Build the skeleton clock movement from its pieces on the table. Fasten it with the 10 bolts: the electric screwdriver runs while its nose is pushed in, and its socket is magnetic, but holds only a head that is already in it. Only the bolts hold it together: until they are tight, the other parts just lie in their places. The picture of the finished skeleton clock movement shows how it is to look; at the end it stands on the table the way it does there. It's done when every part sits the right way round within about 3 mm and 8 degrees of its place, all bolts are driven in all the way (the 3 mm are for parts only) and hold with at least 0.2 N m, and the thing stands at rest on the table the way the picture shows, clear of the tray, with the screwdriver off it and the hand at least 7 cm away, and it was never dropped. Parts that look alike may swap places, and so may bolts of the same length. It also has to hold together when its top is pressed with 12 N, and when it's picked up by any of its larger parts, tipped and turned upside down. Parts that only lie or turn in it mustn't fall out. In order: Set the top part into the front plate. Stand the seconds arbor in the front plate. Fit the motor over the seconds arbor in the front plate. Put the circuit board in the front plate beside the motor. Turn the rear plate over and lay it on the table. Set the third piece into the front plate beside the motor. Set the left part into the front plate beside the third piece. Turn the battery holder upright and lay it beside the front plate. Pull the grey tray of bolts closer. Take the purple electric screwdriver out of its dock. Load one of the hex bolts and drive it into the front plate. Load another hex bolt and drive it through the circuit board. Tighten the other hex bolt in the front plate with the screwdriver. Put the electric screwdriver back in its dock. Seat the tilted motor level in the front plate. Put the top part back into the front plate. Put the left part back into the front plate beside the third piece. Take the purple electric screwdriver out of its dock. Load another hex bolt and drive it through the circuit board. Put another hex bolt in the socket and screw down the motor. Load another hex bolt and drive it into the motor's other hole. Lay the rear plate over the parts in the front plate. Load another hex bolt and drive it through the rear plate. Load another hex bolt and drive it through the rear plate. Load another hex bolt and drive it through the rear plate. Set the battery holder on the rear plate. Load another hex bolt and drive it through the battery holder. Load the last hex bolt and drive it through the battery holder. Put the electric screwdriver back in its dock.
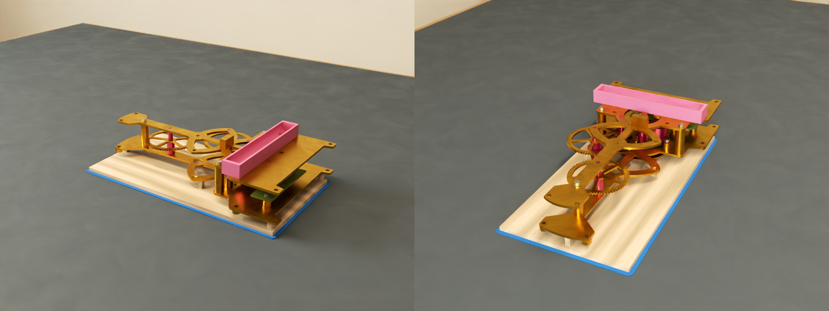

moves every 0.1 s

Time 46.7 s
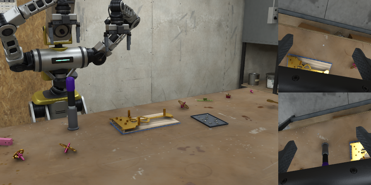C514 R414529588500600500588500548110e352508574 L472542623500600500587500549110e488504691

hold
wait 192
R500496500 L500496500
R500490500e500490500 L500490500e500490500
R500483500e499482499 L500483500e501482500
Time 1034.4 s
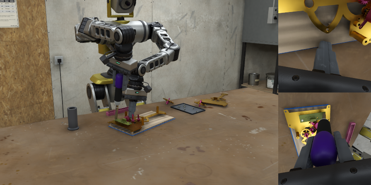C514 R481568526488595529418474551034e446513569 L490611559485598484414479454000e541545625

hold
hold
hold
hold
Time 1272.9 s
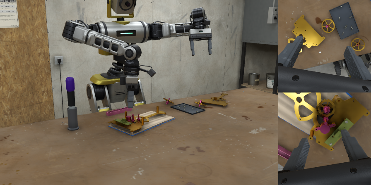C514 R490589539495600500509501400060e430515566 L580548622506593463400504495076e596518707

L498544485509525497500e503504479
L498543486508525497500
R500499500 L499541486507526498500
L499541485507526499500
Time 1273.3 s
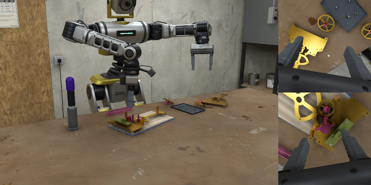C514 R490589538495600500509501400060e430515566 L579569614497597477408506538076e598520697

L498539485507525500500
L498535487506522500500
L499531489504518500500
L499526492503512500500
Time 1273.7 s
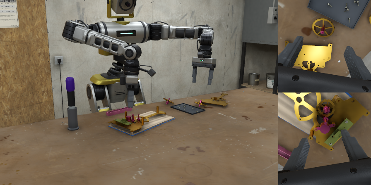C514 R490589538495600500509501400060e430515566 L579585609491599488425501566076e597525686

L498520496501506500500
L498512498500502500500
hold
hold
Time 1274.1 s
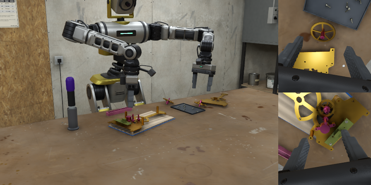C514 R490589538495600500509501400060e430515566 L578591607490599490429500570076e597527683

hold
hold
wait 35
L500508500
L499520499
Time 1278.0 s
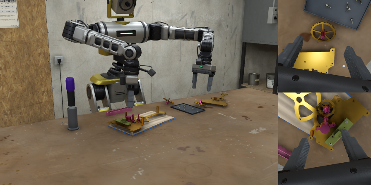C514 R490589539495600500509501400060e430515566 L578592607490599490429500570076e597528683

L499527498500499500500
L499527497
L499522497
L500517498
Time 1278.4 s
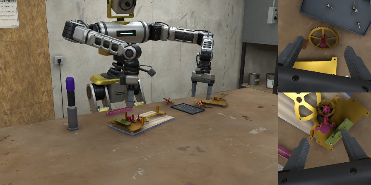C514 R490589538495600500509501400060e430515566 L578603606490599490428500570076e596532681

L500510499500499499500
L500504500
L500500500500500500500
hold
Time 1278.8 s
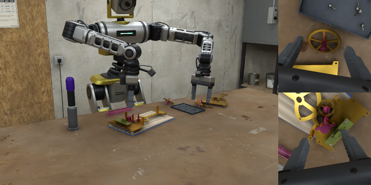C514 R490589538495600500509501400060e430515566 L578605606491599490428500569076e596533680

L500500500
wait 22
L500502500
L499508499
L498513499
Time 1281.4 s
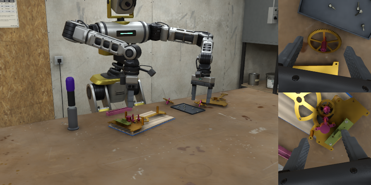C514 R490589539495600500509501400060e430515566 L578607606491599490428500569076e595534680

L499512499
L500508499
hold
hold
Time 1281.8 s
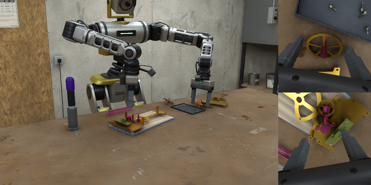C514 R490589538495600500509501400060e430515566 L577610605491599490428500569076e595535679

L500500499500500500460
L500500499500500500460
L500500500500500500490
L500500500500500500490
L500500500500500500490
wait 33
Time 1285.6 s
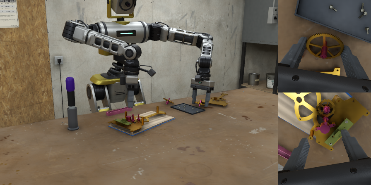C514 R490589538495600500509501400060e430515566 L577611605491599490428500569064e595535679

R502499505502500496518 L499492500500500501500
R504496513506501489500 L498478499499499502500
R507493521510501482500 L489468497497499507500e503487507
R510491526513501478500 L475467494494498515500
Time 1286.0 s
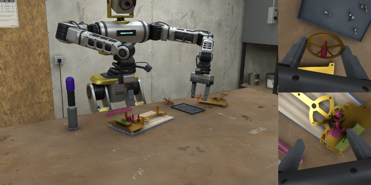C514 R493587545514598511509510401078e422516566 L574601604483598487427497568064e596532680

R512490528515502476500 L464472491491498521500
R512490529515502475500 L458479491490498524500
R511489530515502475500 L456481489490497525500
R511488530516502475500 L457481489490497526500
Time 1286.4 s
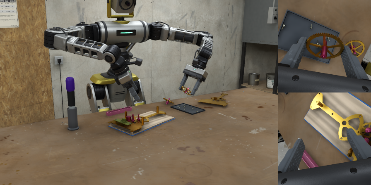C514 R498582558548582531513528405078e407523568 L556591600452583472428481567064e596534685

R511487529516502475500 L458481489489498526500
R510486529515502475500 L459481489490498526500
R509485528515501475500 L459480489491498526500
R508486527516501475500 L460479490491498526500
